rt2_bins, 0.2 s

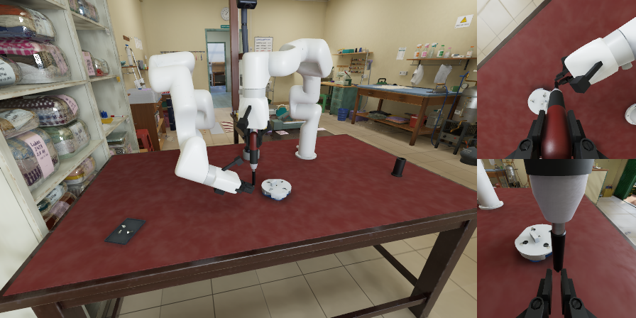R 457 -143 78, 0 89 -46, 100 0 0, 12. L 458 -117 275, 0 1 -100, -60 -80 -1, 31. Camera 1170 -324 527, -89 19 -41, 21 98 -2

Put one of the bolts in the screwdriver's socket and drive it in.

0 129 123 127 128 128 128 221 128 128 130 128 128 128 255
